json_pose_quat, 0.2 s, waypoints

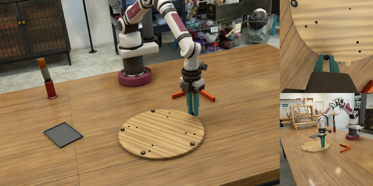R 477 108 44, 0 1 -100, -87 -49 -1, 15. Camera 1395 -280 634, -88 19 -45, 26 96 -10
{"arm": {"position": [0.477, 0.108, 0.044], "rotation": [0.007, -0.864, 0.504, 0.002], "gripper": 0.015}}

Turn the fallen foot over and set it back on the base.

{"arm": {"position": [0.476, 0.100, 0.040], "rotation": [0.003, -0.864, 0.504, 0.003], "gripper": 0.012}}
